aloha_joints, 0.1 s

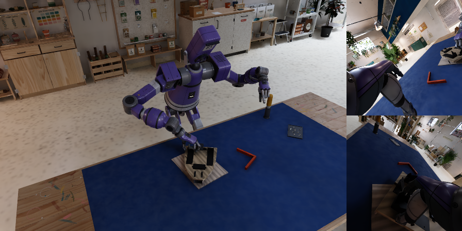R joints 78 75 -71 119 83 -42 -19, 422 -212 84, 0 0 -100, 54 84 1, 53, tips 15 13 125, 23 80 125, 6 81 126, -10 40 66. L joints 5 49 50 129 91 -68 -20, 399 341 263, 37 -21 -90, -78 45 -43, 64, tips 15 7 125, 15 -101 125, 6 -44 74, -10 -40 66. Torso joints 410. Base. Camera 1470 -758 1104, -77 33 -54, 42 91 -5
[0.087, 0.852, 0.865, 2.260, 1.584, -1.190, -0.349, 0.66, 0.015, 0.007, 0.125, 0.015, -0.101, 0.125, 0.006, -0.044, 0.074, -0.010, -0.040, 0.066, 1.363, 1.301, -1.248, 2.078, 1.442, -0.725, -0.327, 0.55, 0.015, 0.013, 0.125, 0.023, 0.080, 0.125, 0.006, 0.081, 0.126, -0.010, 0.040, 0.066, 0.410, 0.000, 0.000, 0.000]

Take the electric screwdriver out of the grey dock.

[0.087, 0.852, 0.865, 2.260, 1.585, -1.190, -0.349, 0.66, 0.015, 0.006, 0.124, 0.015, -0.101, 0.125, 0.006, -0.044, 0.074, -0.010, -0.040, 0.066, 1.364, 1.302, -1.246, 2.079, 1.444, -0.727, -0.326, 0.55, 0.015, 0.013, 0.125, 0.023, 0.080, 0.125, 0.006, 0.081, 0.126, -0.010, 0.040, 0.066, 0.410, 0.000, 0.000, 0.000]
